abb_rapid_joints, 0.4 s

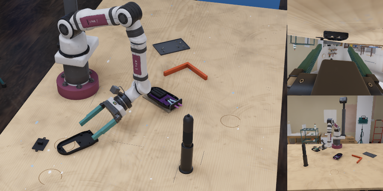R joints 20 60 117 -92 82 -26, 156 -283 47, -60 -71 -38, 76 -64 0, 80. Camera 686 -1460 1160, -21 77 -60, 96 26 -1
MoveAbsJ [20.3,59.7,116.9,-92.5,81.9,-26.4], vmax, fine, tool0;
g_MoveTo 80.0;

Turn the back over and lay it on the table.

MoveAbsJ [20.9,61.3,116.3,-93.3,81.7,-25.8], vmax, fine, tool0;
